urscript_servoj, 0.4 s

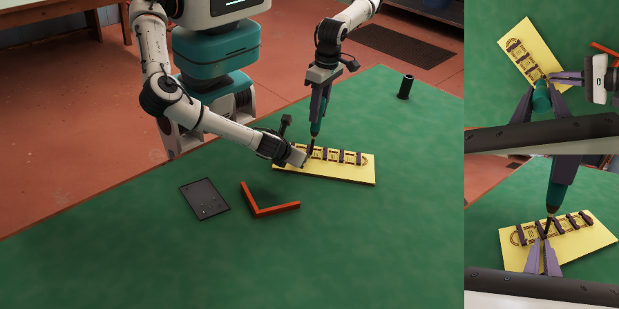R joints 66 28 -104 77 -45 37 -87, 433 29 29, -14 76 -63, 98 17 0, 9. L joints 83 26 -88 101 -96 90 -95, 433 72 169, 0 0 -100, 17 -99 0, 35. Torso joints 396. Base. Camera 1063 -785 854, -59 50 -63, 63 77 1
servoj([1.1586, 0.4959, -1.8236, 1.3504, -0.7886, 0.6538, -1.5237]) # right
rq_move(238) # right
servoj([1.4558, 0.4485, -1.5345, 1.7625, -1.6774, 1.5744, -1.6618]) # left
rq_move(186) # left
set_torso([0.396])
set_base([0.000, 0.000, 0.0000])

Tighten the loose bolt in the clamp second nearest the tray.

servoj([1.1585, 0.4935, -1.8292, 1.3476, -0.7922, 0.6529, -1.5199]) # right
rq_move(236) # right
servoj([1.4524, 0.4478, -1.5366, 1.7611, -1.6809, 1.5719, -1.6629]) # left
rq_move(207) # left
